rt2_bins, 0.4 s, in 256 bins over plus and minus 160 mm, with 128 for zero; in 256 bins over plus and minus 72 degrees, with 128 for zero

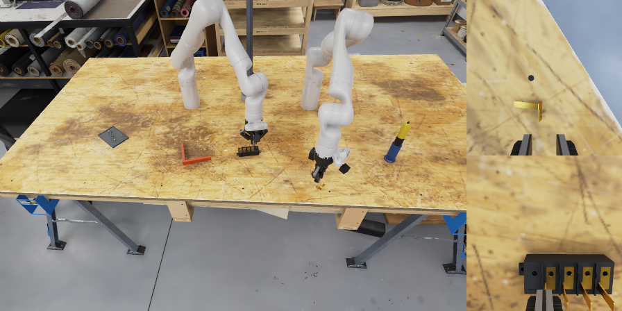R 428 38 74, -6 -1 -100, 18 -98 0, 0. L 631 304 82, 0 0 -100, 83 -55 0, 22. Camera 1360 70 965, -68 -10 -73, -8 99 -5

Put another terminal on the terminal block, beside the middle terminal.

0 127 128 128 129 125 128 210 128 128 128 128 128 128 189
